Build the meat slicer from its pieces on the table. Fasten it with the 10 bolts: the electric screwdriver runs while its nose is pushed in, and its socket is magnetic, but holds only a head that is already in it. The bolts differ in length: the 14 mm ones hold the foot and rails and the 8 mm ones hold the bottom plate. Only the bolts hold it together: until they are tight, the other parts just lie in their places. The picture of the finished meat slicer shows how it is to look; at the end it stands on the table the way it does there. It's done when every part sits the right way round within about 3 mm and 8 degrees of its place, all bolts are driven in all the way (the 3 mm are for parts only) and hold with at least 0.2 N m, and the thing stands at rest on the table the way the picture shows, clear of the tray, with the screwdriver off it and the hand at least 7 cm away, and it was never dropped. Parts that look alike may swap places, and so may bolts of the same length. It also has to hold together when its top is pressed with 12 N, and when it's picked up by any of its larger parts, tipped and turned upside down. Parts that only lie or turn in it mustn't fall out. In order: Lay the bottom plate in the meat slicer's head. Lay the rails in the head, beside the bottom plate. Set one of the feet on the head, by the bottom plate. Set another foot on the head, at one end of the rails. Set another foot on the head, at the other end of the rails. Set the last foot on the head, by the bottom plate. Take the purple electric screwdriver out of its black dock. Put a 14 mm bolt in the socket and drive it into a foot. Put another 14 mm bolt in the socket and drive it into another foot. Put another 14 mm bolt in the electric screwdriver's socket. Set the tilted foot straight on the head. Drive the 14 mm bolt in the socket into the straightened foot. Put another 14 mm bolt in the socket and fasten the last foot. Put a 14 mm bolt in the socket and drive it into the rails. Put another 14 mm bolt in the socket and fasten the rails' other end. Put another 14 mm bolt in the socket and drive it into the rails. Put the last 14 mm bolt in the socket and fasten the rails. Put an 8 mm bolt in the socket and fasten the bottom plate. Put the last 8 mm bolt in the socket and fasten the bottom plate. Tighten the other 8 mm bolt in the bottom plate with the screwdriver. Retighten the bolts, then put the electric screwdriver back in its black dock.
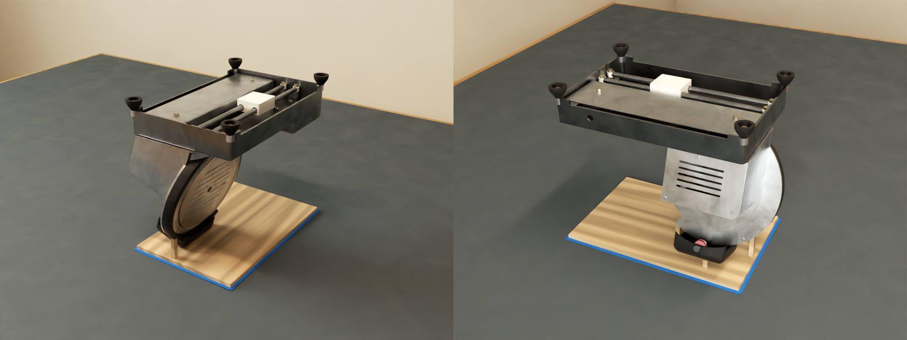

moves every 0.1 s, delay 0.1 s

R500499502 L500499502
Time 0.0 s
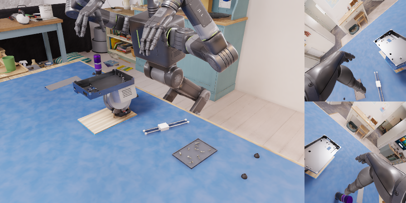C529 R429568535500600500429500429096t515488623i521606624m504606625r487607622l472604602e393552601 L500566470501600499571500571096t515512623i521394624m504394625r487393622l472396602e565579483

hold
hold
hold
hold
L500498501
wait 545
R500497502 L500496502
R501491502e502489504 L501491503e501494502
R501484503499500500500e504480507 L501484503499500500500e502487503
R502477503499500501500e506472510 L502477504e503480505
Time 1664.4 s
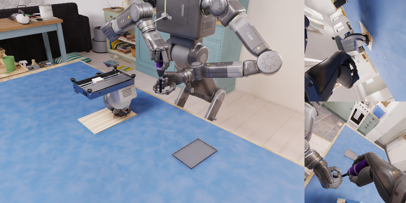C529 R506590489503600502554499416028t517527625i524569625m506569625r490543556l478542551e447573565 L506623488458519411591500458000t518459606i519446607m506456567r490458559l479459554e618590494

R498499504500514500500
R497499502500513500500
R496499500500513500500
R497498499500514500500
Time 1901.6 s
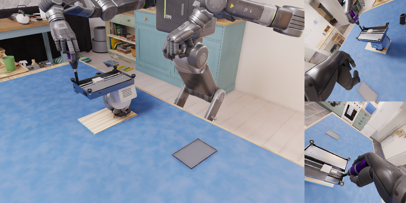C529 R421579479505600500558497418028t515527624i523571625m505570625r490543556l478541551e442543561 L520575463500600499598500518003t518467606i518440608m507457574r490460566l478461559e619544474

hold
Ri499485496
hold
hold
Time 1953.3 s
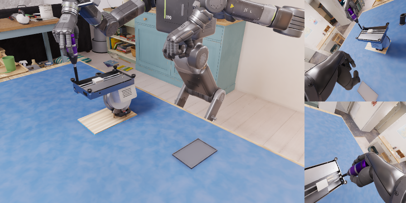C529 R421574480503600497483498401028t514528624i524571625m506571625r490543556l478541551e440567569 L520575463500600499598500517003t518467606i518440608m507457574r490460566l478461559e619544474

R502494504493500505500
R504491506487500510500e490518523
R506490509481500514500e484522536
R509488513475499518500t504533487
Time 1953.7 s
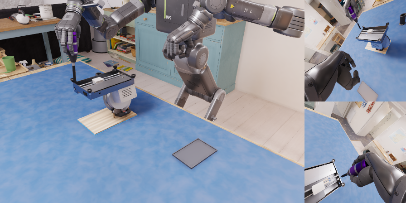C529 R422572481493598484484483403028t514528624i524571625m506571625r490543556l478541551e438571573 L520575462500600499598500517003t518467606i518440608m507457574r490460566l478461559e619544474

R512486515472496520500
R514485519472493520500
R514483523474489518500
R515484528480483514500
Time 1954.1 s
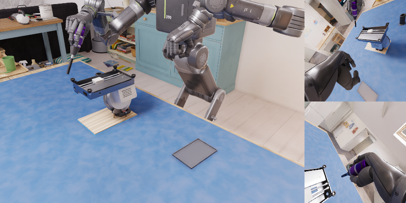C529 R426566486471581449499446416028t514528624i524571625m506571625r490543556l478541551e436585590 L520575463500600499598500517003t518467606i518440608m507457574r490460566l478461559e619544474

R516485532487479510500e483500550
R518489534498476504500
R521493535508474499500
R526498533519476496500
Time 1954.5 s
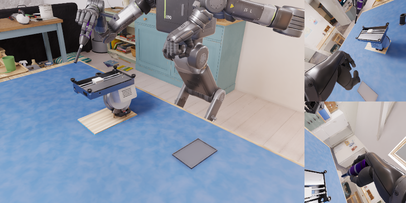C529 R433561497480570432528437427028t514528624i524571625m506570625r490543556l478541551e430587609 L520575463500600499598500517003t518467606i518440608m507457574r490460566l478461559e619544474

R530504530526481494500
R535509524532487494500
R536513520535492494500
R534514515535496495500
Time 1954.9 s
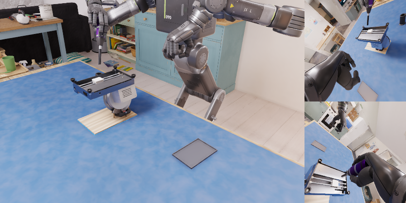C529 R446565509499591458543462418028t514528624i524571625m506571625r490543556l478541551e423575612 L520575463500600499598500517003t518467606i518440608m507457574r490460566l478461559e619544474

R530513512531499497500
R523510509523501498500
R516507507515501499500
R508503505508501499500
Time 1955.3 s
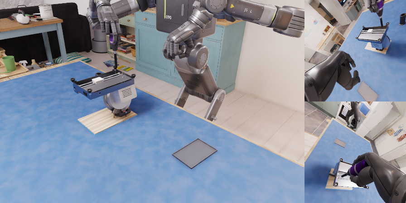C529 R457571514504600495543494410028t514528624i524571625m506571625r490543556l478541551e422566600 L520575462500600499598500517003t518467606i518440608m507457574r490460566l478461559e619544474

hold
hold
hold
hold
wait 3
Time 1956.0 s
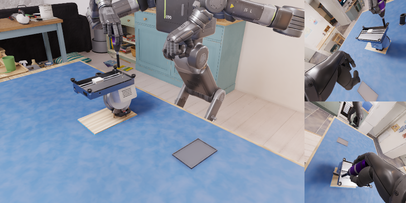C529 R459572514504600500542498409028t514528624i524571625m506571625r490543556l478541551e422565597 L520575462500600499598500517003t518467606i518440608m507457574r490460566l478461559e619544474

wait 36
R500499501
R499503500
R499508499
R499510500
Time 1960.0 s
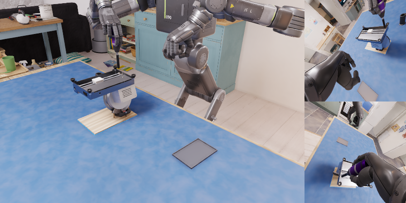C529 R458573514504600500542498409028t514528624i524571625m506571625r490543556l478541551e422566597 L520575463500600499598500517003t518467606i518440608m507457574r490460566l478461559e619544474

R500509501
R500507502499499501500
R500504502
R500502501
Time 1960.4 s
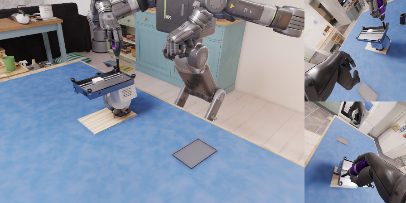C529 R458578514503600499543498410028t514528624i524571625m506571625r490543556l478541551e423568599 L520575463500600499598500517003t518467606i518440608m507457574r490460566l478461559e619544474

R500500501
R500500501
R500500502
hold
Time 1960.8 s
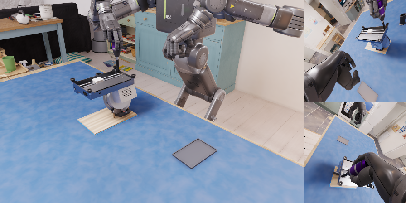C529 R458578514503600499543498410028t514528624i524571625m506571625r490543556l478541551e423568599 L520575463500600499598500517003t518467606i518440608m507457574r490460566l478461559e619544474

R500499502
hold
hold
hold
hold
R500498501
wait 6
Re503505498
hold
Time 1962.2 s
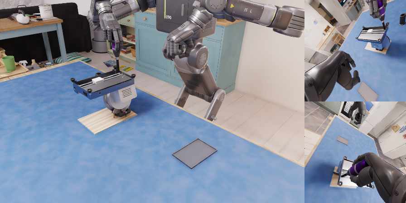C529 R458578514503600499543498410028t514528624i524571625m506571625r490543556l478541551e423568599 L520575463500600499598500517003t518467606i518440608m507457574r490460566l478461559e619544474

hold
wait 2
R500499502
hold
hold
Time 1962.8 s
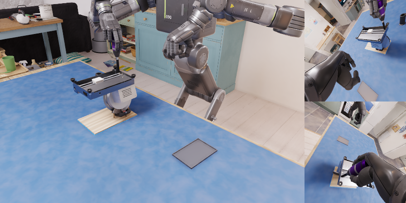C529 R458578514503600499543498410028t514528624i524571625m506571625r490543556l478541551e424570598 L520575463500600499598500517003t518467606i518440608m507457574r490460566l478461559e619544474

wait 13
R501499502
R502499502500499500500
R502499502500493500500
R502499502500485500500
R500499503500481499500
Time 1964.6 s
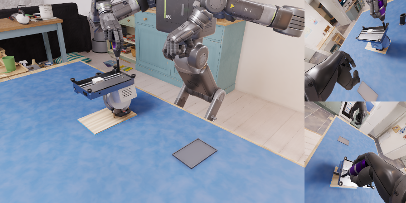C529 R459578514503600499546498411028t514528624i524571625m506571625r490543556l478541551e424570598 L520575463500600499598500517003t518467606i518440608m507457574r490460566l478461559e619544474

R499499503500480499500
R498498502500480500500
R498498501500480500500
R499498500500480500500
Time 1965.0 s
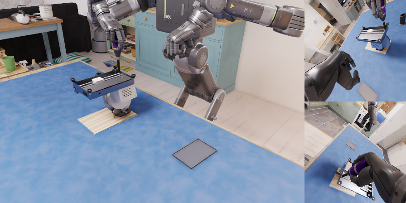C529 R459578514504600500568498427028t514528624i524571625m506571625r490543556l478541551e424569595 L520575463500600499598500518003t518467606i518440608m507457574r490460566l478461559e619544474

R499498500500482500500
R500498500500495500500
R501499500500510500500
R501499502500519500500
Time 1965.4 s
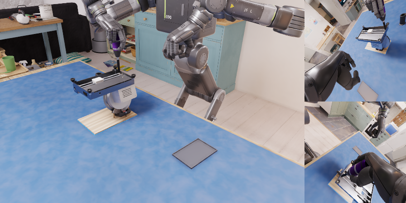C529 R458578514504600501582498442028t514528624i524571625m506571625r490543556l478541551e426568591 L520575462500600499598500517003t518467606i518440608m507457574r490460566l478461559e619544474

R502499503500520500500
R502499503500520500500m499482493
R501499503500520500500
R500499503499520500500
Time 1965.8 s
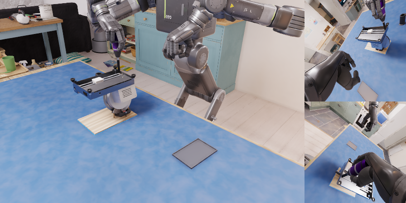C529 R459578514504600501564498423028t513528624i524571625m506571625r490543556l478541551e424569596 L520575463500600499598500517003t518467606i518440608m507457574r490460566l478461559e619544474

R499499503499521500500
R498499503500520500500
R498499502500520500500
R499499500500520500500
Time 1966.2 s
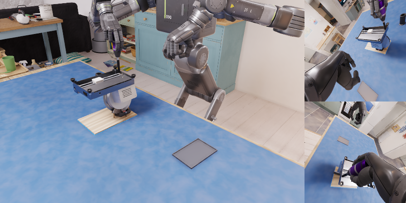C529 R459578515504600499540498408028t513528624i524571625m505571625r490543556l478541551e423570599 L520575463500600499598500518003t518467606i518440608m507457574r490460566l478461559e619544474

R500500500500520500500
R501500500500520500500
R501499500500520501500
R502499501500520501500
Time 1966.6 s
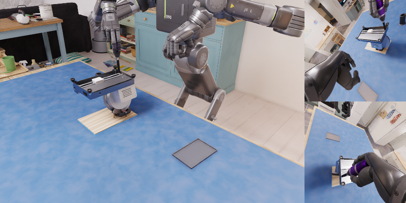C529 R459579514504600498513498401028t513528624i524571625m505571625r490543556l478541551e424570600 L520575463500600499598500517003t518467606i518440608m507457574r490460566l478461559e619544474

R502499502500517500500
R501499503500505500500i497484496
R500499503500491500500
R498499503500482500500
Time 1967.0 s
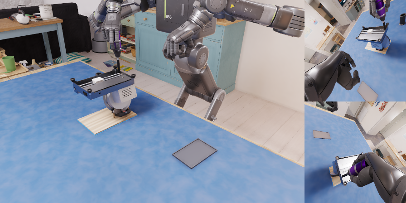C529 R459578514503600498493498400028t513528624i524571625m505571625r490543556l478541551e424570598 L520575463500600499598500518003t518467606i518440608m507457574r490460566l478461559e619544474

R497499502500479500500
R497499501500479500500
R499499500500481500500m501483493
R499499500500488500500
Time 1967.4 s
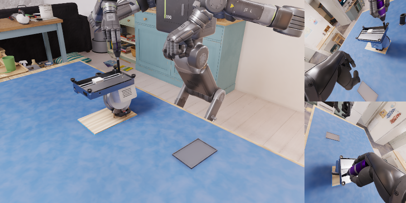C529 R459578515503600499519498402028t515528624i523571626m505570625r490543556l478541551e423570600 L520575463500600499598500517003t518467606i518440608m507457574r490460566l478461559e619544474

Rt502532487
hold
hold
hold
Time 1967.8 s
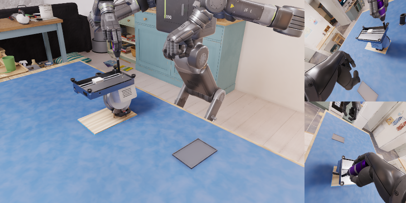C529 R458578514503600499530498405028t515528624i523571625m506570625r490543556l478541551e423570600 L520575463500600499598500517003t518467606i518440608m507457574r490460566l478461559e619544474

Rt501532487e506512495
hold
hold
R500499501500498500500
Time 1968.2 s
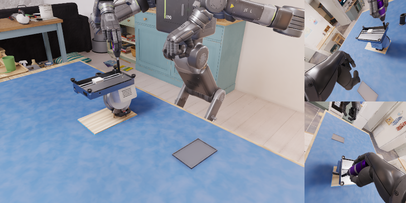C529 R458578514503600499530498404028t515528624i523571625m506570625r490543556l478541551e425573598 L520575463500600499598500517003t518467606i518440608m507457574r490460566l478461559e619544474

R500501501500492500500
R499504501500486500500
R499505501500489500500
R499505501
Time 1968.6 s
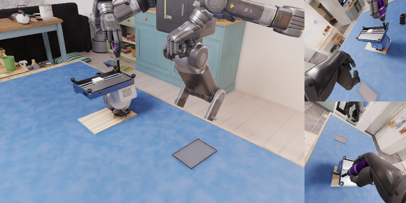C529 R459579514503600499538498408028t514528624i523571625m506570625r490543556l478541551e425573598 L520575463500600499598500517003t518467606i518440608m507457574r490460566l478461559e619544474

R499505501500499500500
R498506501t509532488i498487496m499481493
R497506500t512533487
R498506501
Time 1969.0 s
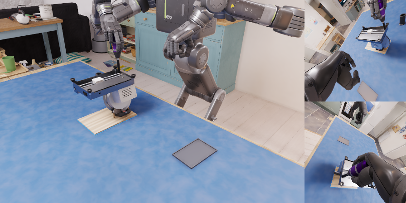C529 R459580514504600499543497410028t510528624i524570625m507571625r490543556l478541551e425573598 L520575463500600499598500517003t518467606i518440608m507457574r490460566l478461559e619544474

R498507501i497486496
Rt507532487
R499507501
R499508501
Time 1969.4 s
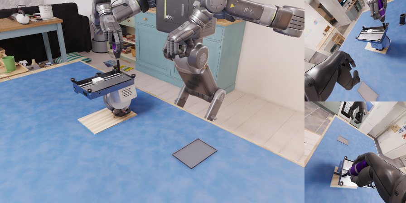C529 R459580514504600499543497410028t512528624i524570625m507571625r490543556l478541551e425573598 L520575463500600499598500517003t518467606i518440608m507457574r490460566l478461559e619544474

hold
hold
Rt507533487
hold
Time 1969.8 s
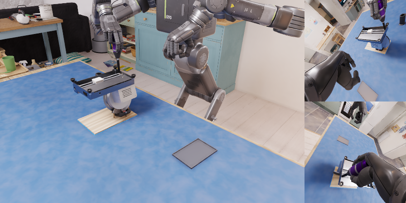C529 R459580514503600499543497410028t513528624i524570625m507571624r490543556l478541551e425573598 L520575463500600499598500517003t518467606i518440608m507457574r490460566l478461559e619544474

hold
hold
hold
hold
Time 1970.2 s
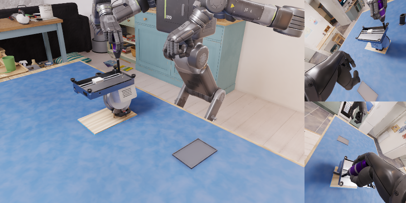C529 R459580514503600499543497410028t514528624i524571625m507570624r490543556l478541551e425573598 L520575463500600499598500517003t518467606i518440608m507457574r490460566l478461559e619544474

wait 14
R499506502
R499505502
R499502501
R499498501
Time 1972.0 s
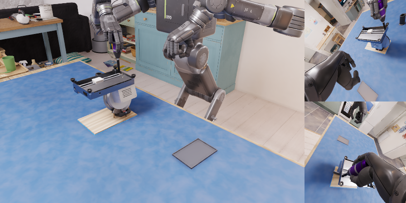C529 R459580514503600499543498410028t514528624i524571625m507570624r490543556l478541551e425573598 L520575463500600499598500517003t518467606i518440608m507457574r490460566l478461559e619544474

R499492501
R499486501
R500483501
R500481502
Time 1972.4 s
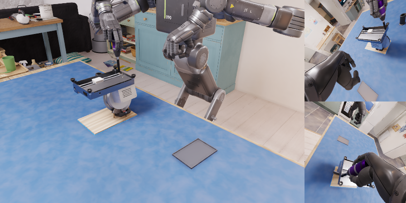C529 R458577514503600499543498410028t516527624i524571625m507570625r490543556l478541551e425572597 L520575462500600499598500518003t518467606i518440608m507457574r490460566l478461559e619544474

R501489502m499483493
hold
Rt502533486
hold
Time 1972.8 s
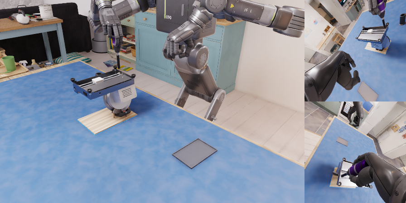C529 R458573514504600499543498410028t516527624i524571625m506570625r490543556l478541551e424569596 L520575463500600499598500517003t518467606i518440608m507457574r490460566l478461559e619544474

hold
hold
Rt502533487
hold
hold
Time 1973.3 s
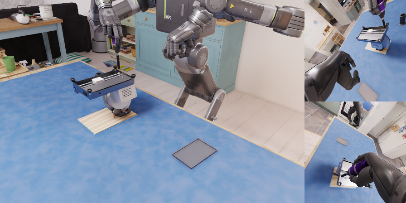C529 R458573514504600499543498410028t516527624i524571625m506570625r490543556l478541551e424569596 L520575463500600499598500517003t518467606i518440608m507457574r490460566l478461559e619544474

hold
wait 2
Ri499485496
hold
hold
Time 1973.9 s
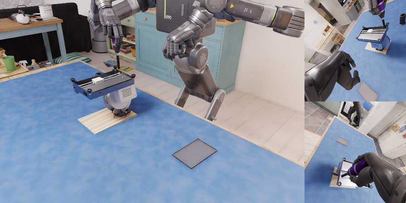C529 R458573514504600499543498410028t515527624i524571625m506570625r490543556l478541551e424569596 L520575463500600499598500517003t518467606i518440608m507457574r490460566l478461559e619544474

hold
hold
hold
Rt502533486
hold
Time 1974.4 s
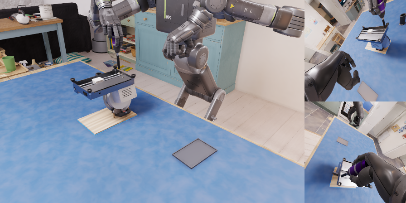C529 R458573514504600499543498410028t515527624i525571625m507570625r490543556l478541551e424569596 L520575463500600499598500517003t518467606i518440608m507457574r490460566l478461559e619544474

Rt502533487
hold
Rt504533487
hold
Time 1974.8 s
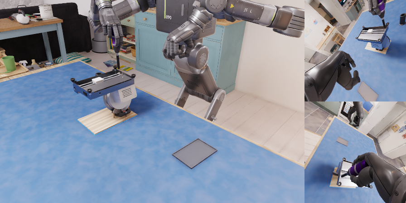C529 R458573514504600499543498410028t513528624i525570625m507571625r490543556l478541551e424569596 L520575463500600499598500517003t518467606i518440608m507457574r490460566l478461559e619544474

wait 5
Ri497486496
Rt505533487
hold
hold
hold
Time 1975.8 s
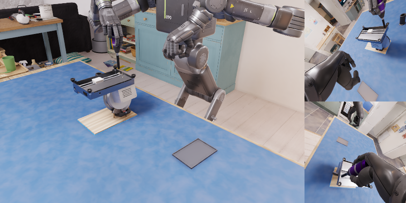C529 R458573514504600499543498410028t514528624i524571625m507570625r490543556l478541551e424569596 L520575463500600499598500517003t518467606i518440608m507457574r490460566l478461559e619544474

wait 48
R500497501
R498494498498501498500
R496490493496503497500
R492483486492505494500
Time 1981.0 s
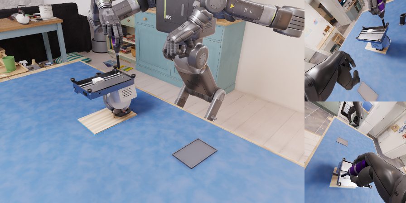C529 R458573513504600499542497409028t514528624i524571625m507570625r490543556l478541551e424569595 L520575463500600499598500517003t518467606i518440608m507457574r490460566l478461559e619544474

R488477479489507491500
R484472474487509489500
R481470471486510488500
R479474472489511490500
